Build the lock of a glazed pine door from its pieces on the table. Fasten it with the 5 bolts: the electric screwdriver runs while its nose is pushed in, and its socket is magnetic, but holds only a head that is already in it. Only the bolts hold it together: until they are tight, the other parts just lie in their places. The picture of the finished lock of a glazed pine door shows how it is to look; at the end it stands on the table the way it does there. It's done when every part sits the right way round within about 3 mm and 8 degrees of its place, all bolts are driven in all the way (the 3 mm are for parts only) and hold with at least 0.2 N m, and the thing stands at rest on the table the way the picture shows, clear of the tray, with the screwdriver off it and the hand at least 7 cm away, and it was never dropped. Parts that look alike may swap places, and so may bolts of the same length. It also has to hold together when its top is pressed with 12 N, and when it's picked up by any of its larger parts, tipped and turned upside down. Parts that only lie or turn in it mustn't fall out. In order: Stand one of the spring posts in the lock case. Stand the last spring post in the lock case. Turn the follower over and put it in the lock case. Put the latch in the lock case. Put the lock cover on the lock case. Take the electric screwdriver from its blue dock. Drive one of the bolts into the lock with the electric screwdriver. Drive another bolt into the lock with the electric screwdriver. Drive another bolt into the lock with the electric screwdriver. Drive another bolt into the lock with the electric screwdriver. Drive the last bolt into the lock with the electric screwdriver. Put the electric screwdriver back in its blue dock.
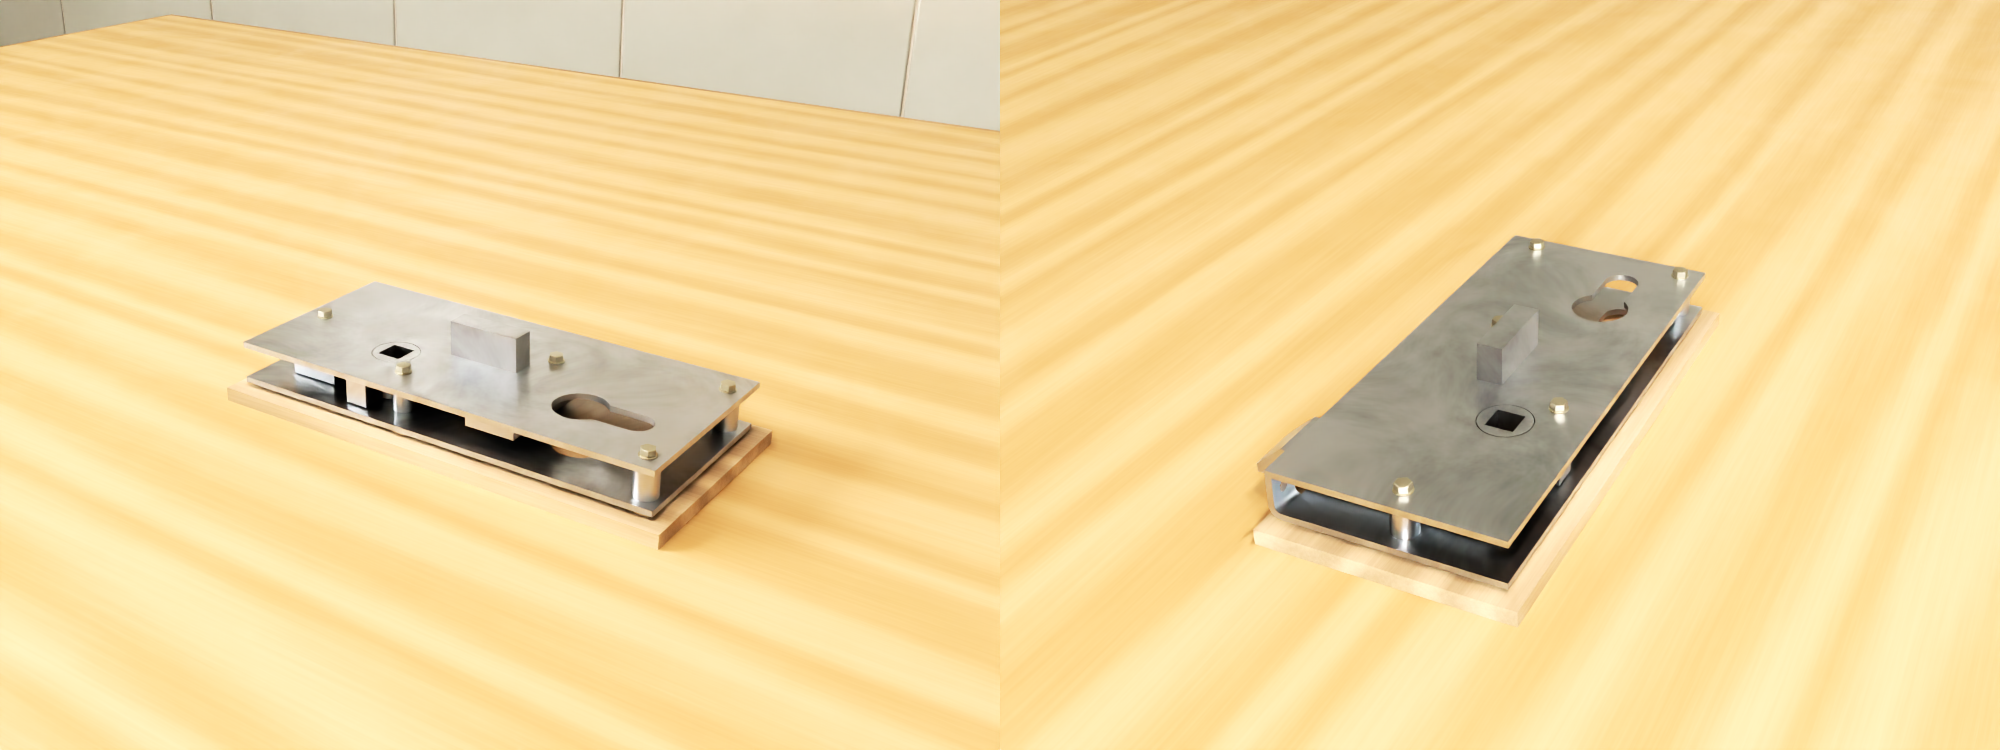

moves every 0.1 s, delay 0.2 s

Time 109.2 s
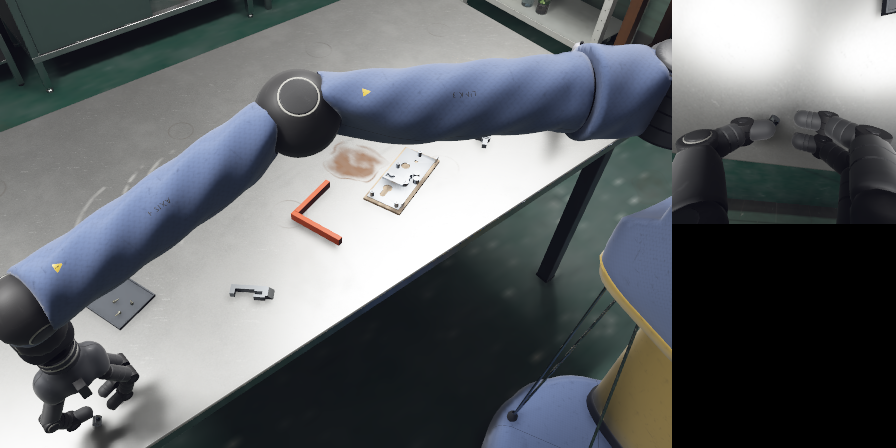C549 R397739358501600500574499567020t500478659i515521660m485521660e488624414

R500498499
hold
hold
hold
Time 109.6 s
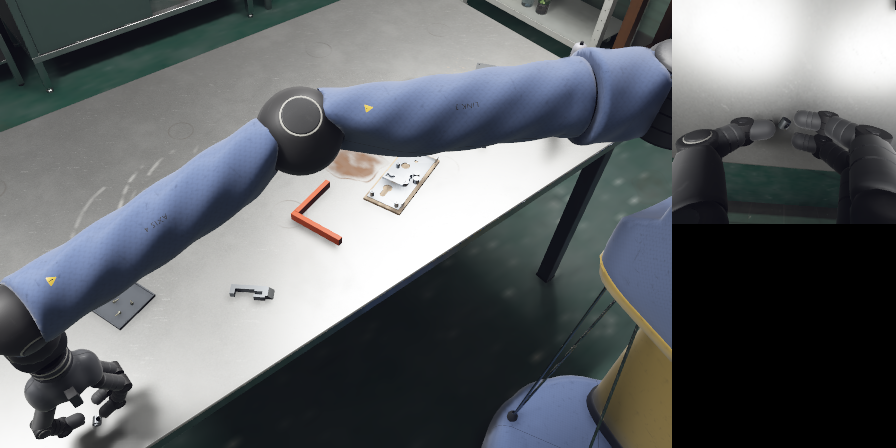C549 R395740356500600500577500564020t500478659i515521660m485521660e489627408

hold
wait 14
R502499501
R502500503
R502501504
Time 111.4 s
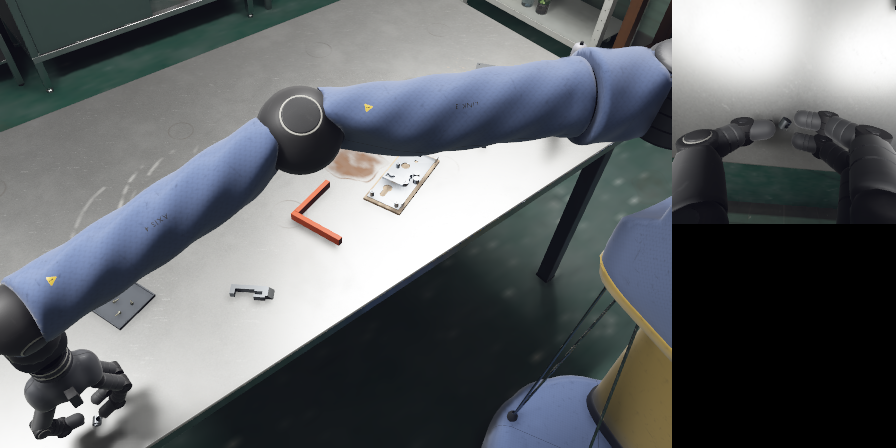C549 R395739356500600500576500564020t500478659i515521660m485521660e489627409

R502500504
R503501502
R503502501
R503504500
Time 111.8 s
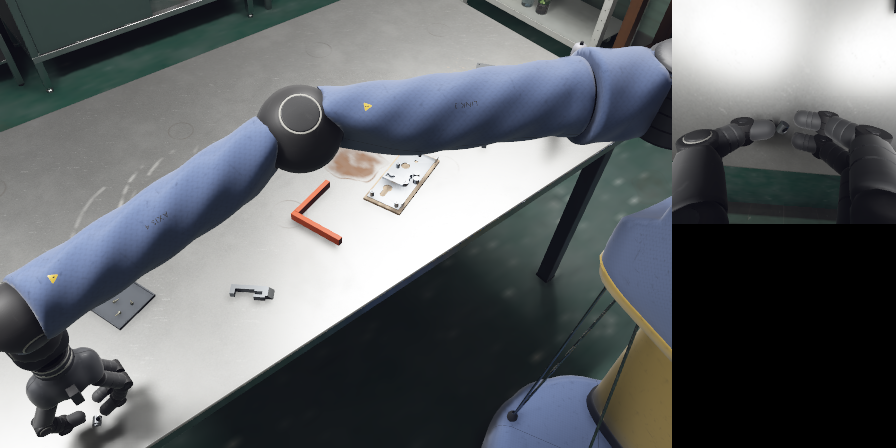C549 R395740357500600500576500564020t500478659i515521660m485521660e489627410

R502503500
R502503500
R502504500
R502504500
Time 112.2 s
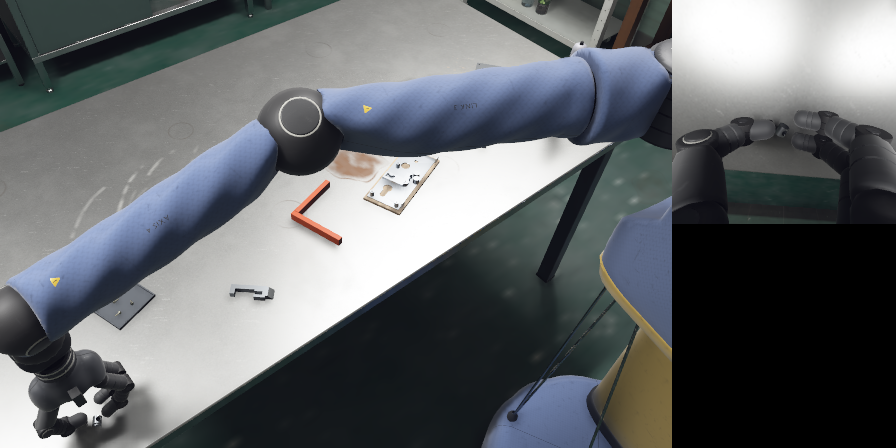C549 R395742357500600500576500564020t500478659i515521660m485521660e489629410

R502503500
R503502501
R503501501
R502501500
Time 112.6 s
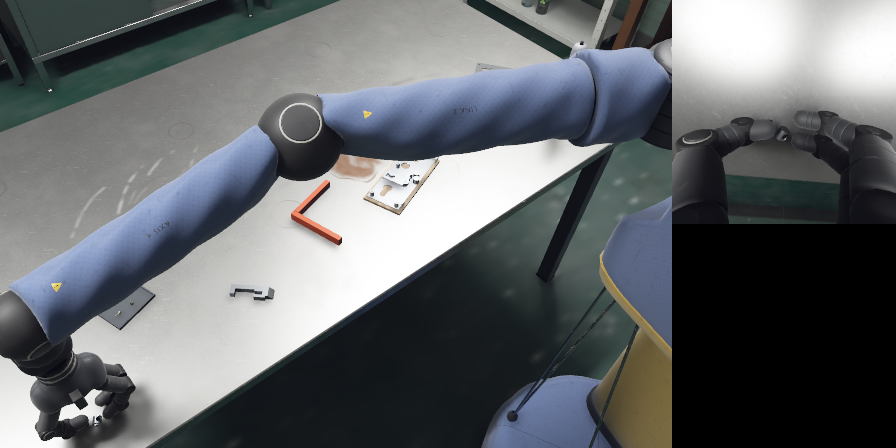C549 R395745357500600500576500564020t500478659i515521660m485521660e489630409

R502501500
R502501500
R502498500
hold
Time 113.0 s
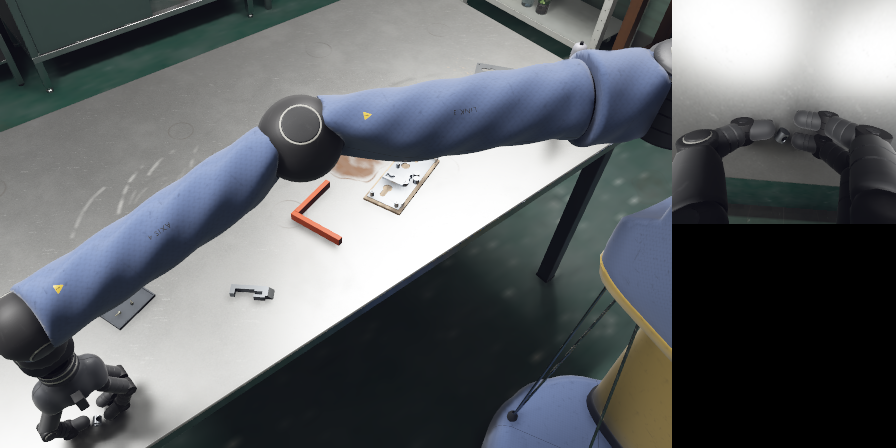C549 R395746357500600500576500564020t500478659i515521660m485521660e489631409

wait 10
Rt500506500i500495500m500495500
hold
Rt500505500i500495500m500495500
Rt500503500i500495500m500495500
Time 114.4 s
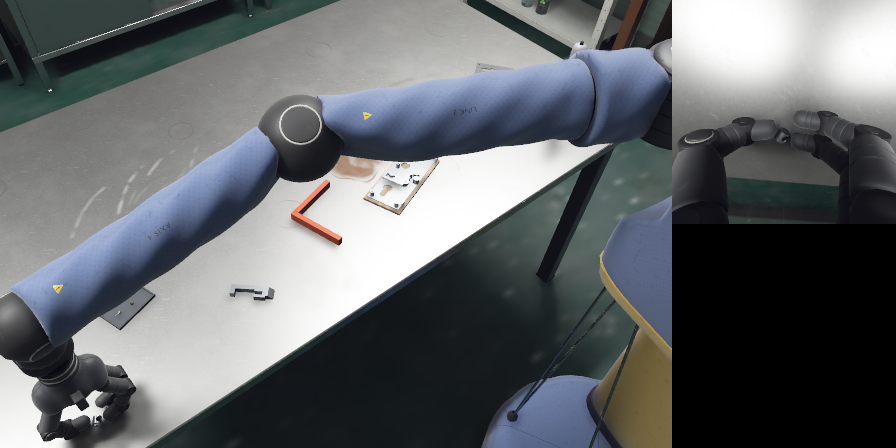C549 R395746357500600500576500564015t500481659i515518660m485518660e489631409

Rt500503500i500495500m500495500
Rt500498500i500495500m500501500
R502498500i500495500m500501500
Ri500495500
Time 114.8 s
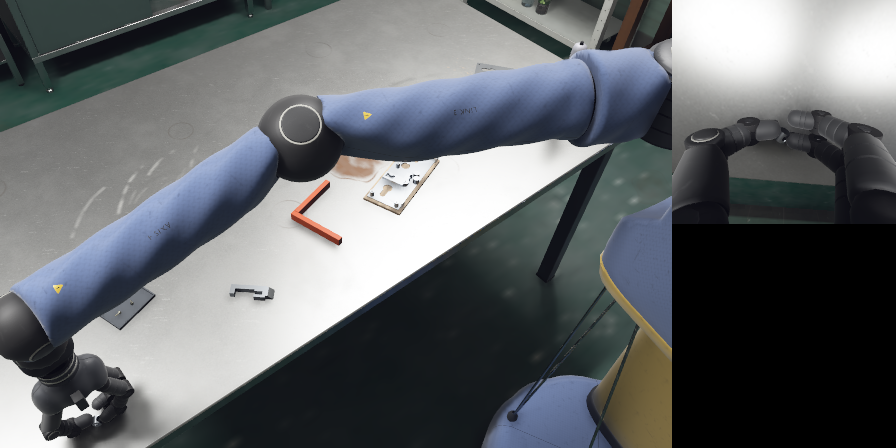C549 R395746357500600500576500564006t500485659i515512660m485514661e489631409

Rt500503499i500500499m500497499
Rt500505498i500500498m500495498
Rt500505498
hold
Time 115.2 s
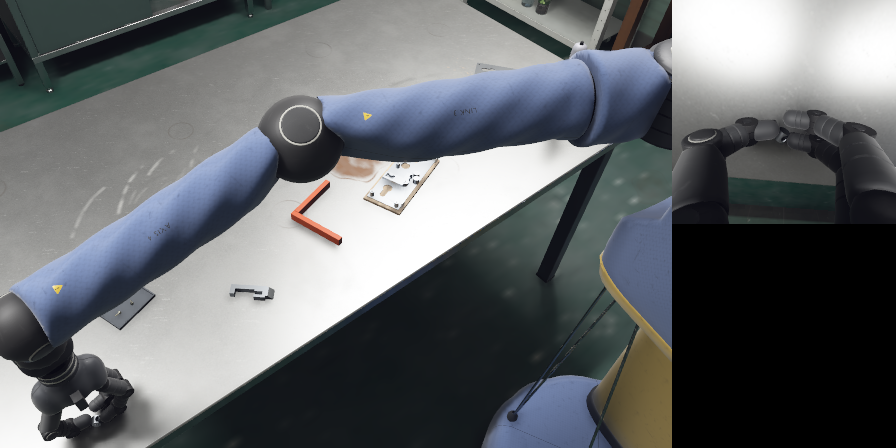C549 R395746357500600500576500564006t500484659i515509660m485514660e489631408

Ri500499500
hold
hold
Rm500496498
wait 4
Rt500503499
hold
hold
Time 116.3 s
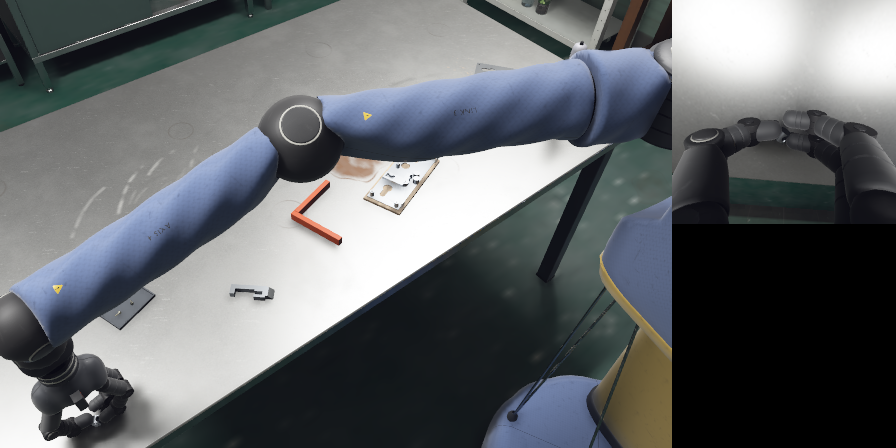C549 R395745357500600500576500564003t500485658i515508658m485514660e489631408

Rm500495498
hold
hold
hold
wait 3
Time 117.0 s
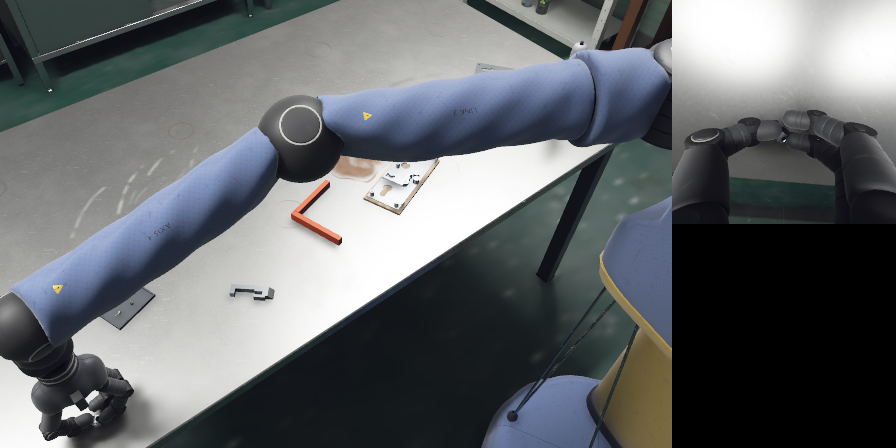C549 R395745357500600500576500564003t500486658i515508658m485514660e489631408

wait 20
R503496500
R503491500
R502485501
R502482501
R503480500
R503478500
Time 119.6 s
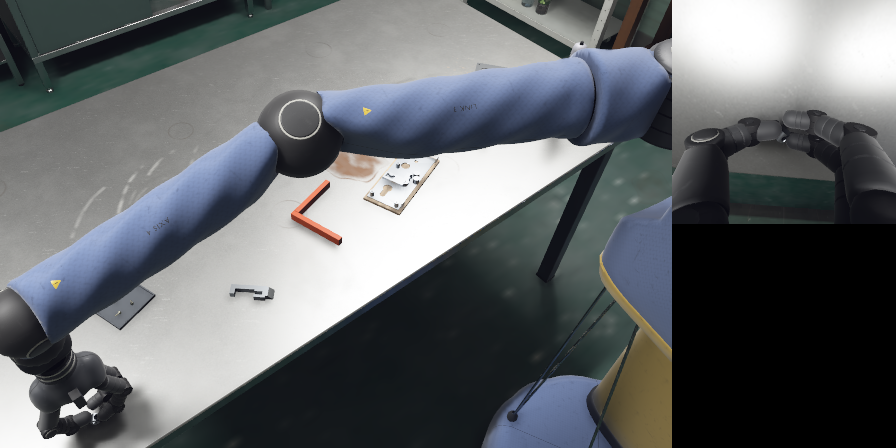C549 R395742357500600500576500564003t500486658i515508658m485513660e489629410

R503482500
R503491500
hold
hold
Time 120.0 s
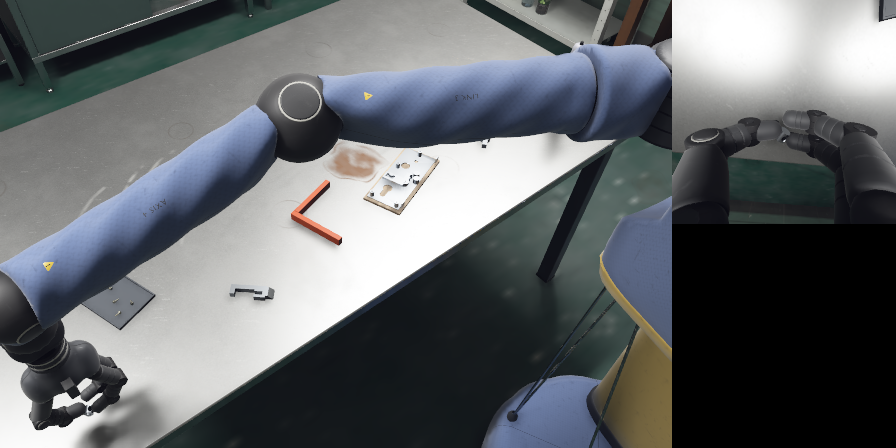C549 R395735357500600500576500564003t500486658i515508658m485513660e489624411

hold
hold
hold
B500500498
B500500491
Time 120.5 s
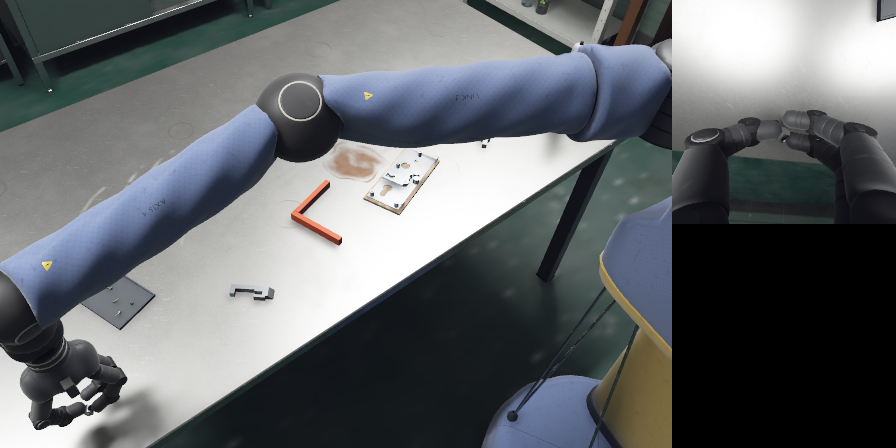C549 R395734357500600500576500564003t500486658i515508658m485513660e489624411

B500500481
B500500472
R502497501499500500500 B500500463
B500500453
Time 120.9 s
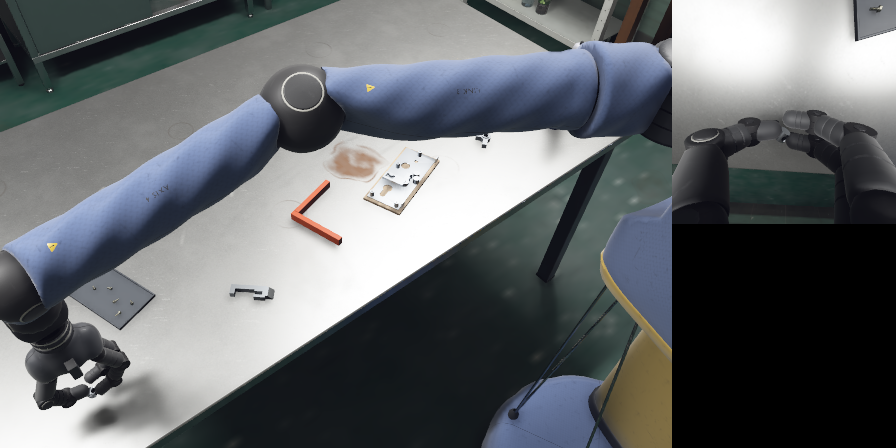C549 R394734368500600501579500561003t500486658i515508658m485513660e489624416

R503498500 B500500445
B500500438
B500500432
B500500427
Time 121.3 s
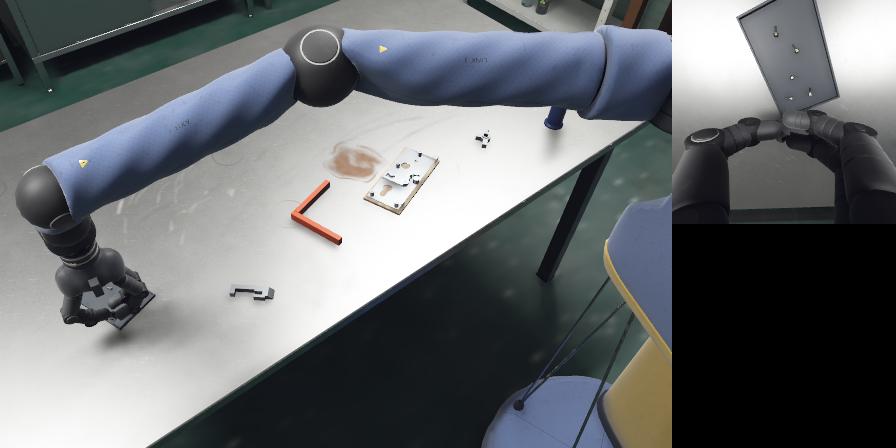C549 R395734409500600500587500549003t500486658i515508658m485513660e495623441

B500500423
B500500420
B500500419
B500500418
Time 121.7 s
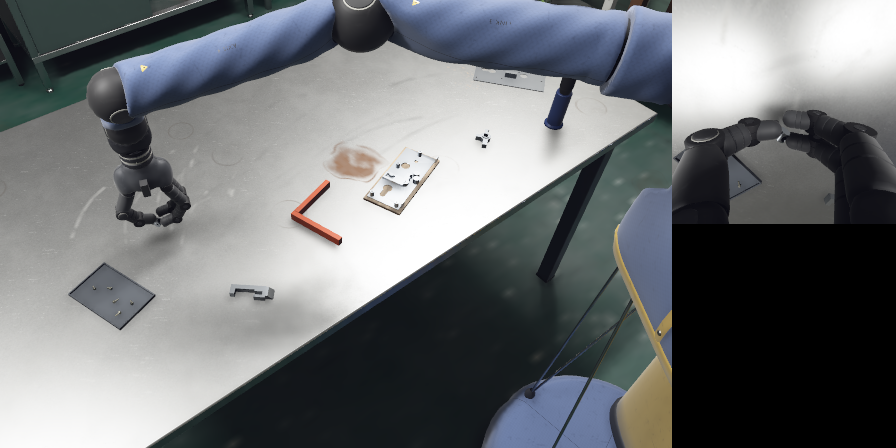C549 R407734469500600500596500529003t500486658i515508658m485513660e511623477

B500500419
B500500424
B500500427
B500500432
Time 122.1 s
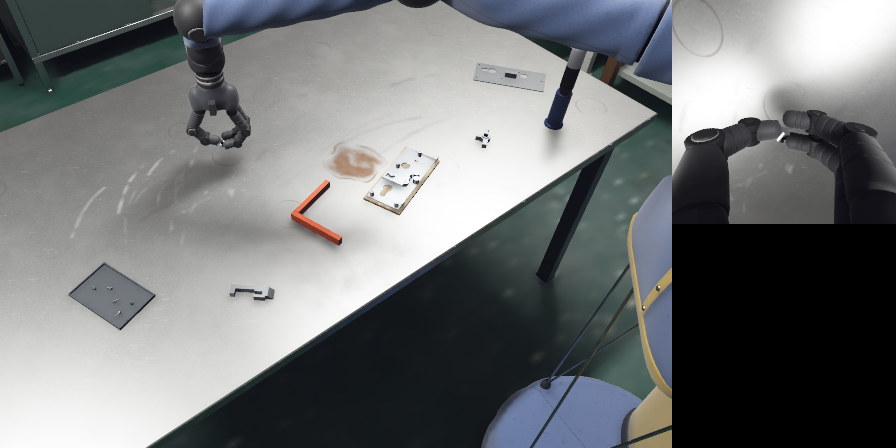C549 R431734522500600500600500508003t500486658i515508658m485513660e538623512

B500500438
B500500445
B500500452
B500500461
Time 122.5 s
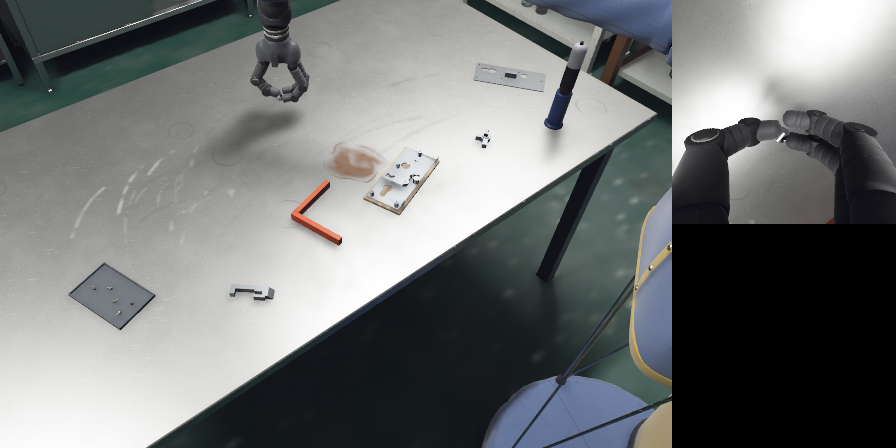C549 R467734572500600500599500485003t500486658i515508658m485513660e567623535

B500500471
B500500481
B500500491
hold
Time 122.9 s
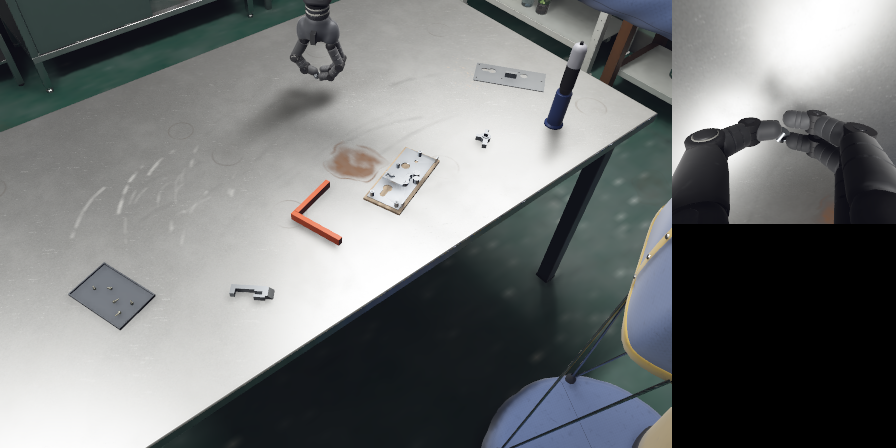C549 R488734592500600500597500475003t500486658i515508658m485513660e585623547

hold
hold
hold
hold
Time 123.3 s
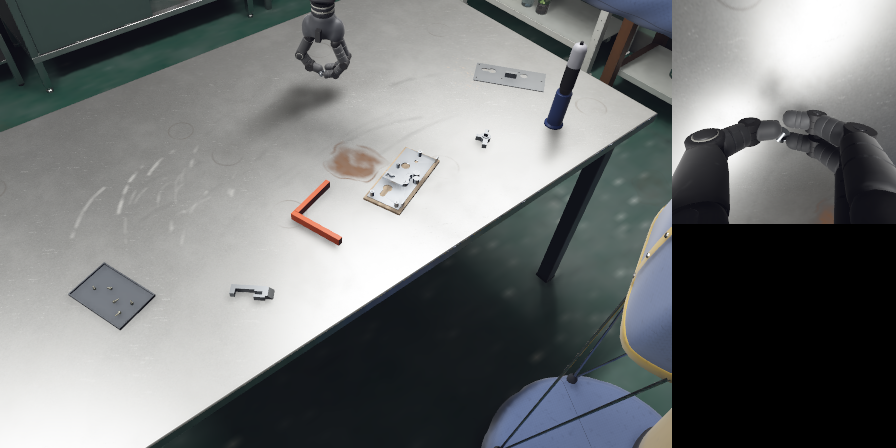C549 R490734594500600500596500474003t500486658i515508658m485513660e588624548

hold
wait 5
R501498497500501500500
R502498492497505499500
R503498487494510498500e487509488
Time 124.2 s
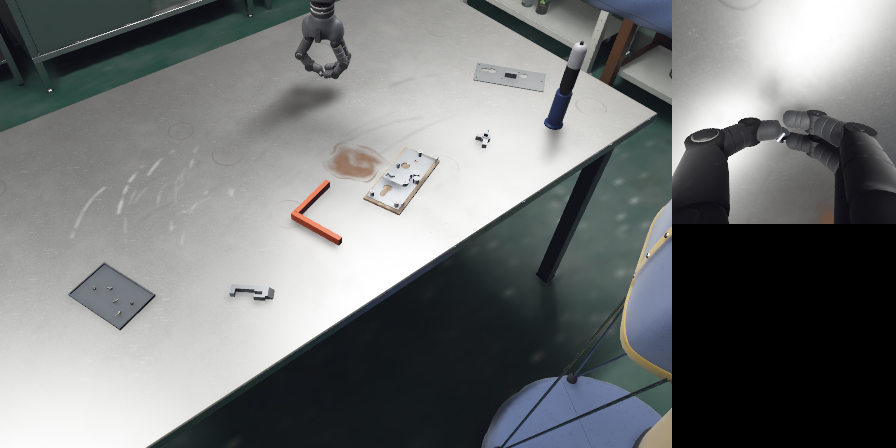C549 R490734594500600500596500474003t500486658i515508658m485513660e588623548

R504498480491515498500e486506487
R506497476489520497500e486505488
R506495470486525495500e485505486
R508500463484527493500e485510485
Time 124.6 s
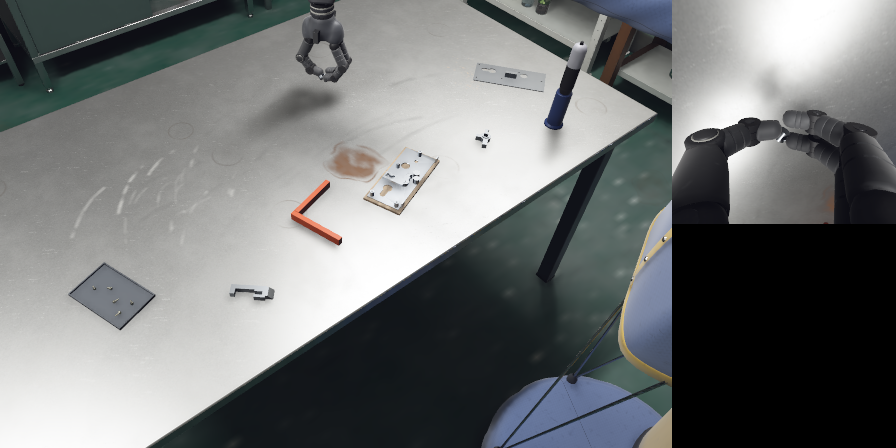C549 R491734589502600492592495461003t500486658i515508658m485513660e586624546

R505499458482528491500e483512483
R502495456482529489500e482508482
R503499453482528486500e482513482
R503497453482527485500e486511486
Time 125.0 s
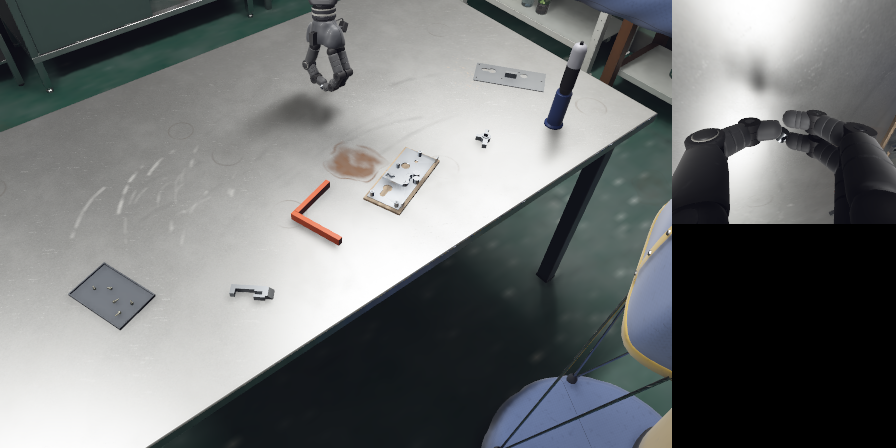C549 R492733574503595469569476432003t500486658i515508658m485513660e584623544

R503498452481527483500e488511488
R503498453482526481500e492511492
R504500453482524480500e493514493
R503500453482522479500e495515495
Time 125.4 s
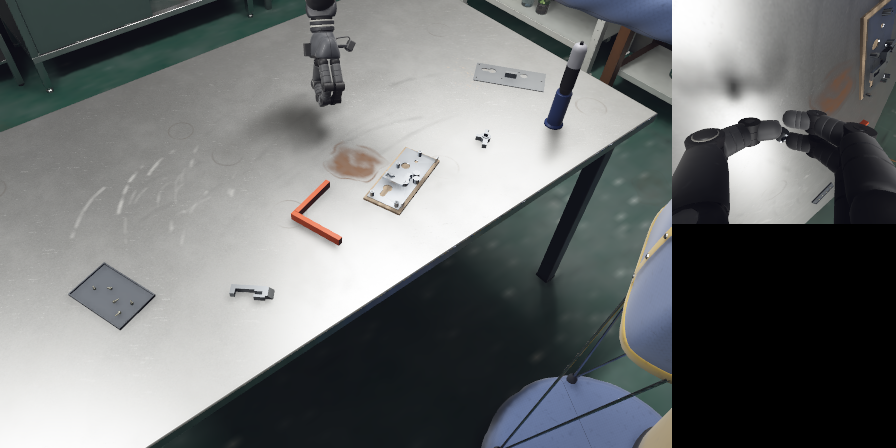C549 R492732554505583444529445421003t500486658i515508658m485513660e580626540

R501498453482521477500e496516496
R502501452482519475500e499522499
R502499452482518474500e501523500
R502498454482516473500e502525500
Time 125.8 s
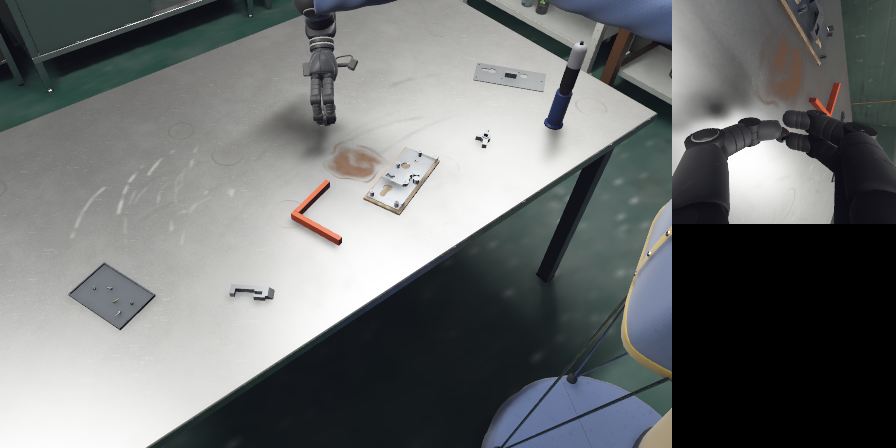C549 R493732535507564424483426435003t500486658i515508658m485513660e580630540

R502498454482514472500e502528500
R502501455483512472500e503532500
R501499459485510475500e502531498
R502500463486508477500e502531498
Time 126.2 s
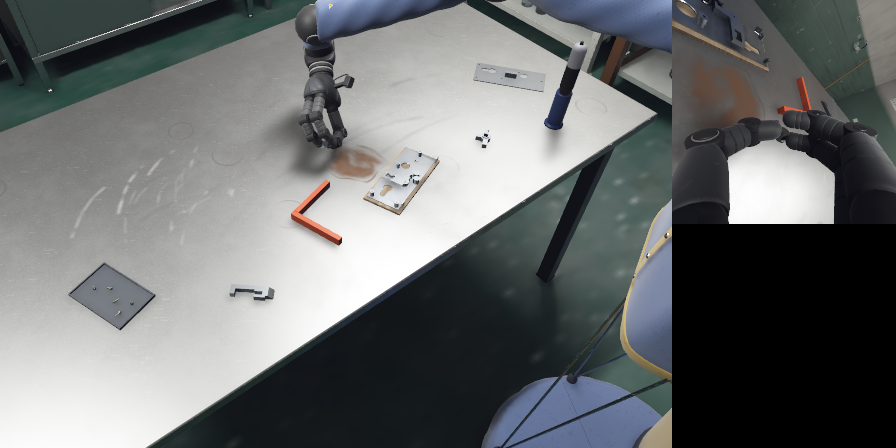C549 R494732515508540409439429463003t500486658i515508658m485513660e582638541

R502500467488506479500e503530497
R502500473490504483500
R501505483493503490500
R501509491496502495500
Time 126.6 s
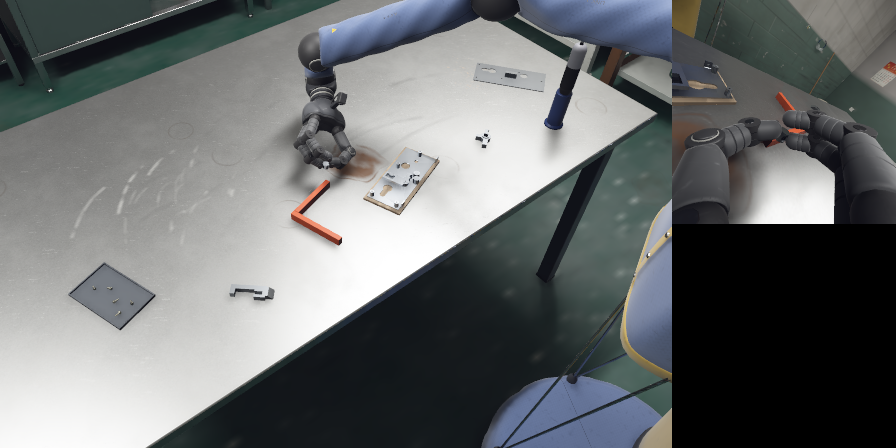C549 R494731499508519402414451484003t500486658i515508658m485513660e584649542

R501507496
hold
hold
hold
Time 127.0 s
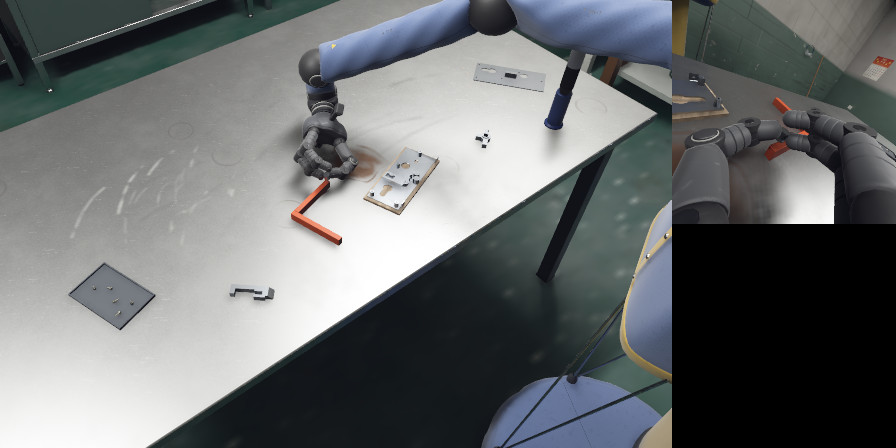C549 R494734495507512401409459489003t500486658i515508658m485513660e583655540

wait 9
Rt500503498
hold
R500499498
R498500497501500500500t500503499
R497501497
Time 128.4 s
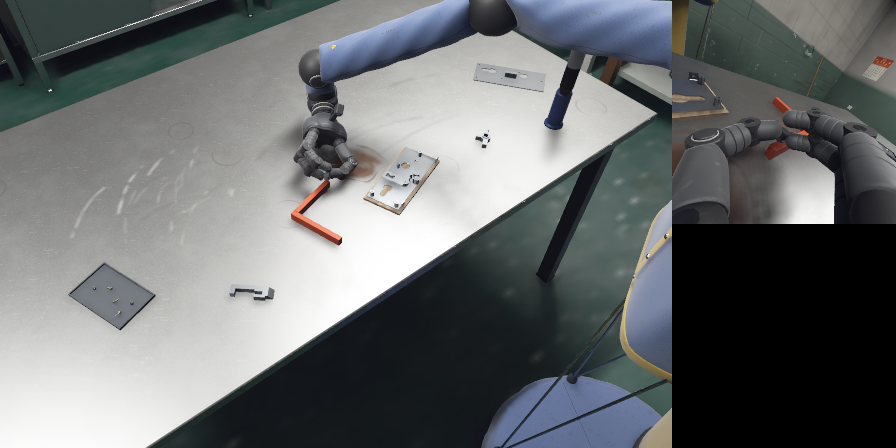C549 R494734495507512401409459489002t500486658i515508658m485513660e583656540

R498503498
R500504498i500499500
R501502498
R501501499
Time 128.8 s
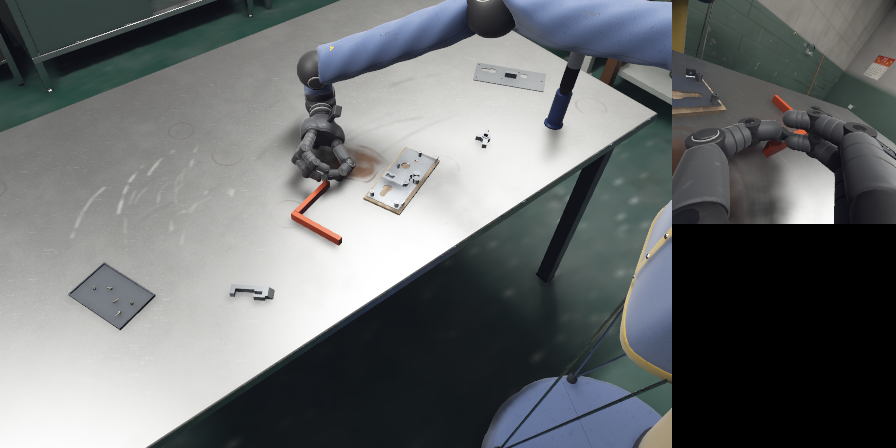C549 R493735494507512401409459489002t500486659i515508658m485513660e582656538

R501501499
hold
R501498498
hold
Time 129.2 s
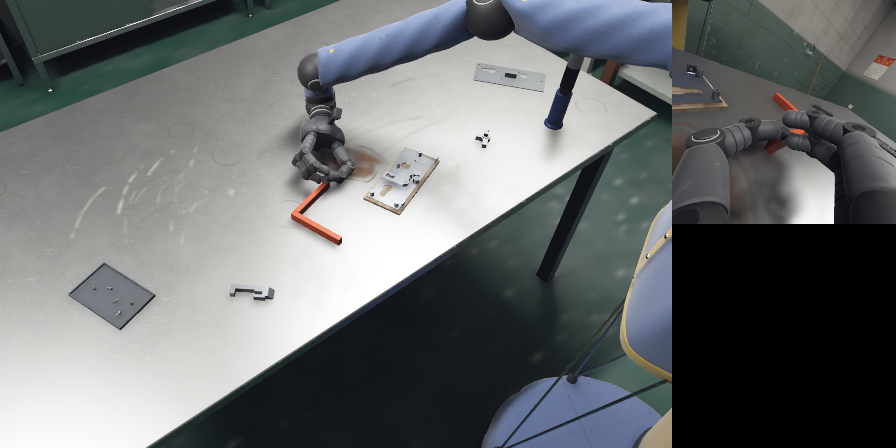C549 R493737494507512401409459489002t500486658i515507658m485513660e582657538

hold
hold
hold
hold
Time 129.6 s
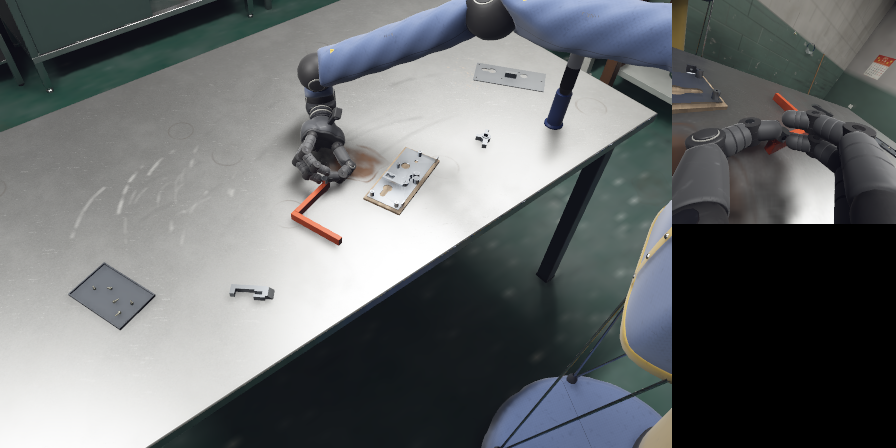C549 R493737494507512401409459489002t500486659i515507658m485513660e582657538

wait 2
Rt500502499m500498499
Rt500501500m500499500
Rt500498500i500502500m500501500
Rt500497500i500503500m500503500
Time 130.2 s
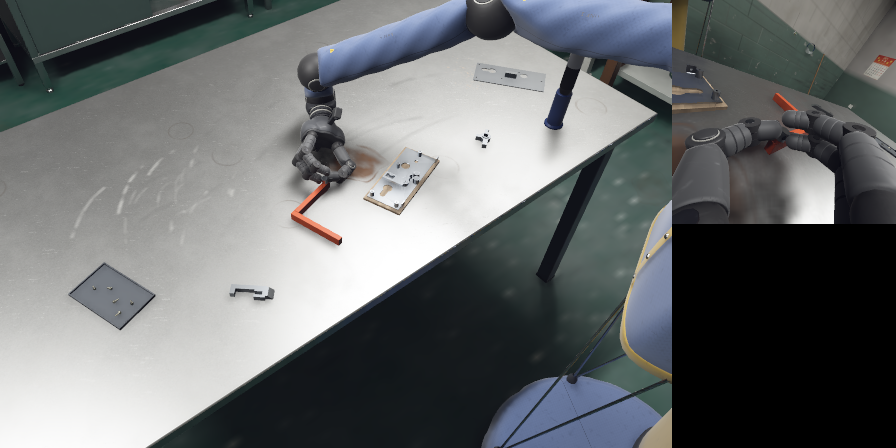C549 R493737494507512401409459489002t500486659i515507658m485513660e582657538

Rt500496499i500505500m500504499
Rt500496500
Rt500498500i500506501m500501500
Ri500505501
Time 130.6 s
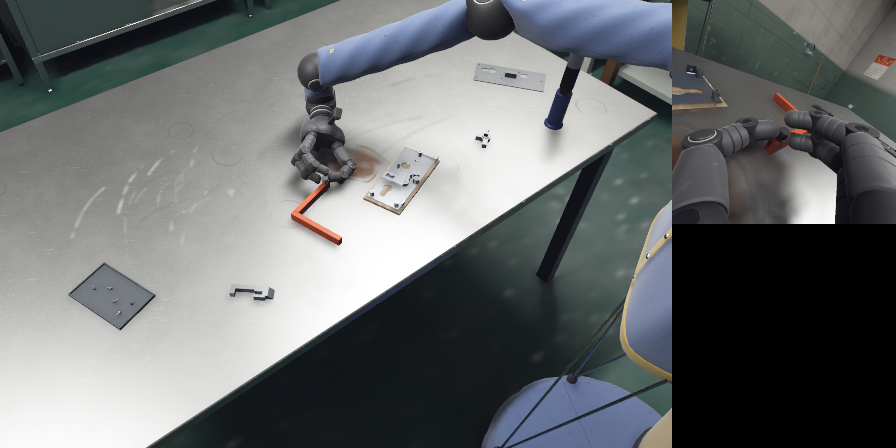C549 R493737494507512401409459489009t500482658i515510658m485517660e582657538

R501496498i500504501
R501491498
R501486499i500502501e505496506
R501484499
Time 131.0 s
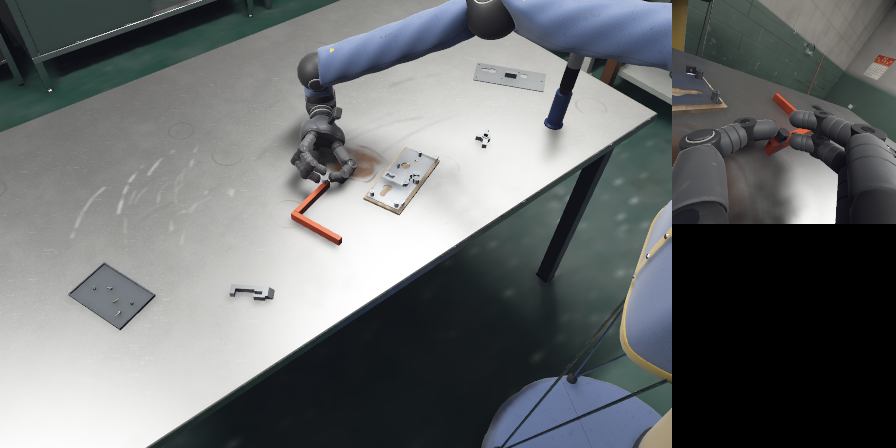C549 R493736494507512401409459489013t500481658i515516659m485517660e582657538

R501487499
hold
hold
hold
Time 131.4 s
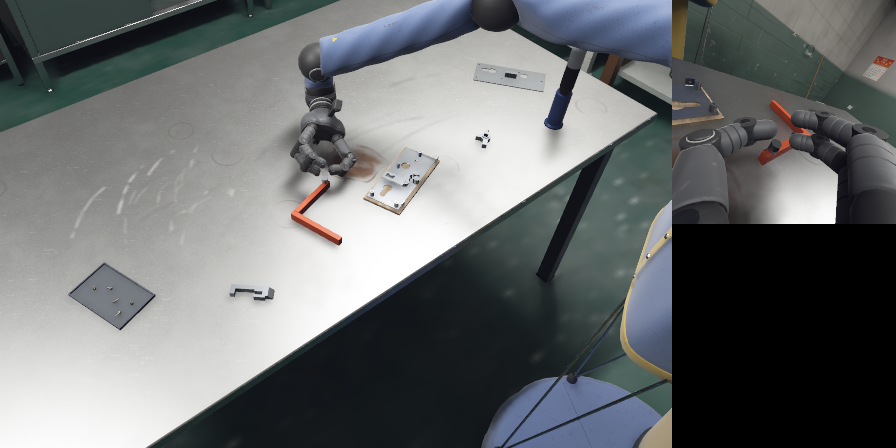C549 R493731494507513401409459489014t500481658i515517660m485517660e584654542

hold
hold
R501498498
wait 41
R501498499501499502500t500496500i500504500m500504500
R501494499503498508500
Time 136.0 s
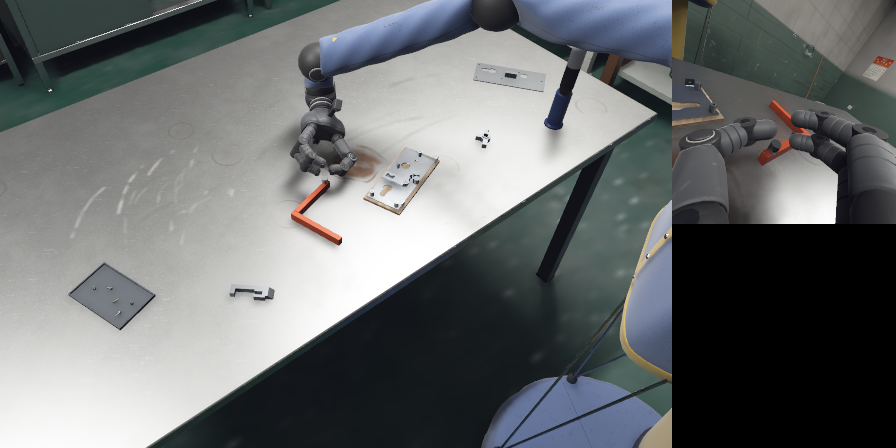C549 R493731494507512401409459489014t500481658i515517660m485517660e584654542

R500490498505496514500
R500487498506494520500i500502500
R501486498508493525500
R501485499509491528500
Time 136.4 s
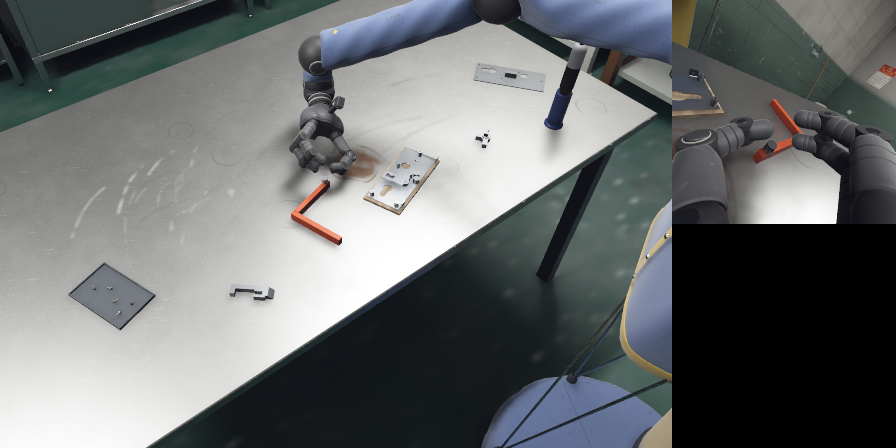C549 R493729495508517402415450484021t500477659i515521660m485521660e586651544

R501484499510489530500
R500486498510487531500
R501489499509486531500
R501490498509484530500
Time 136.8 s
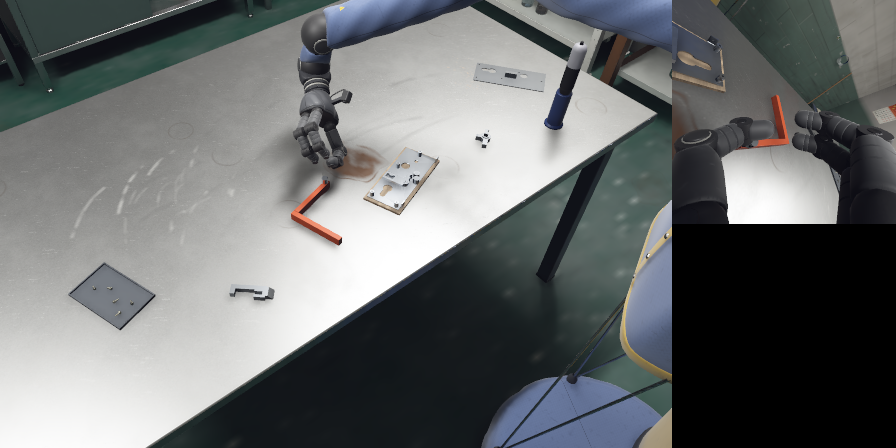C549 R493723494512535407450421464022t500477658i515522660m485521660e590640549

R501491498509483529500
R500491498509482528500
R501493499509481528500
R501494498509479527500
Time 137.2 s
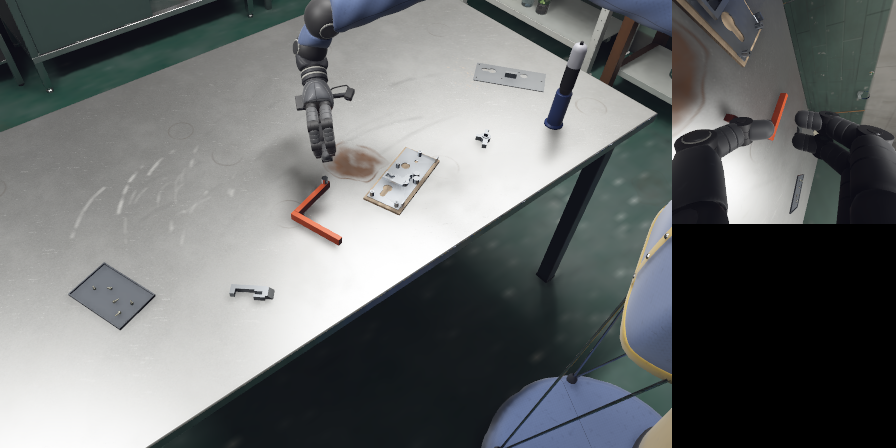C549 R493720494515551415499415448022t500477658i515522660m485521660e592624551

R501496498509477526500
R501496498508476525500
R501497499508476523500
R501497498508474522500e487471479
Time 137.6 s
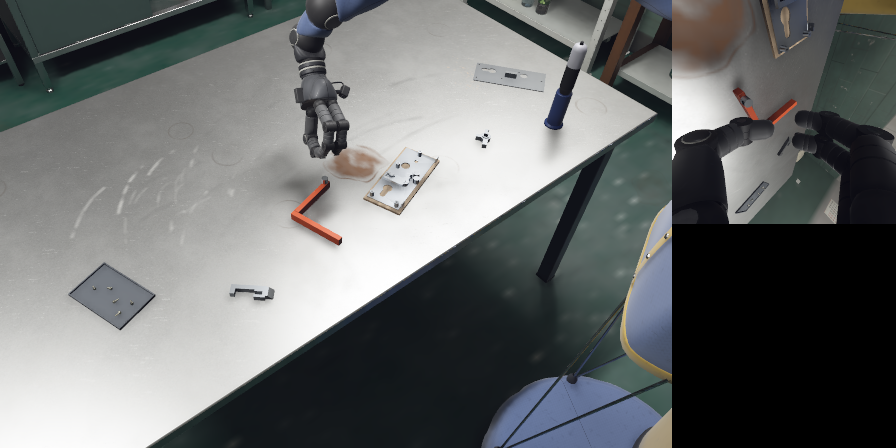C549 R493719495516567428550431447022t500477658i515522660m485521660e590607547

R501497498508473521500e487478480
R500498498508472519500e488484482
R501499498508471518500e488487483
R501500497508470517500e488490483
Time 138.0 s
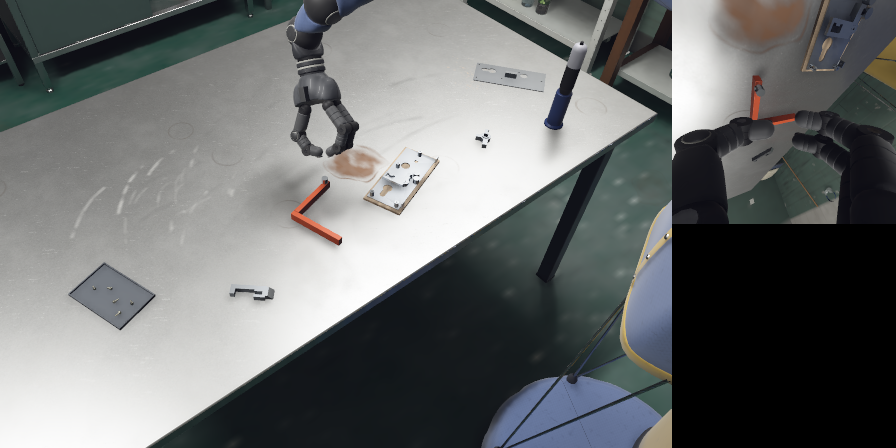C549 R494719495517578440582455465022t500477658i515522660m485521660e587594540

R500500497508469516500e488492484
R501503497508468514500e486496483
R501505497507468513500e486499484
R501507497507467511500e486503485
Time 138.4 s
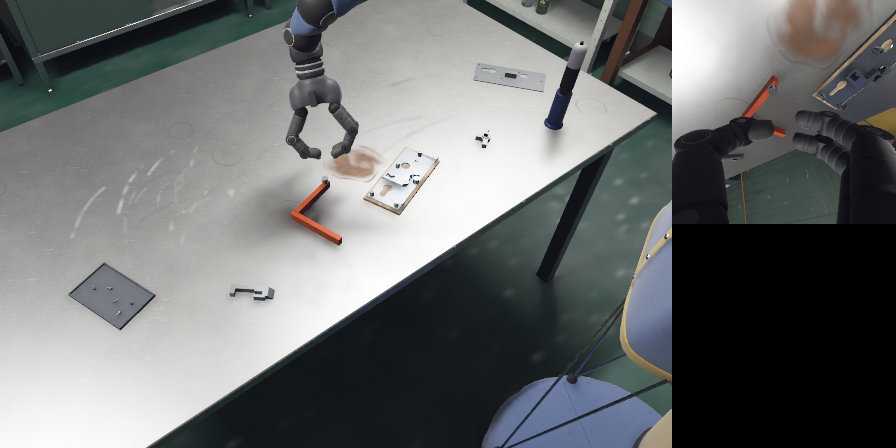C549 R494720495518588457598481502022t500477658i515522660m485521660e583588534

R501508498508466510500e486506486
R501510498507467508500e486511488
R501512497507469506500e486515490
R501513497507471504500e486517491
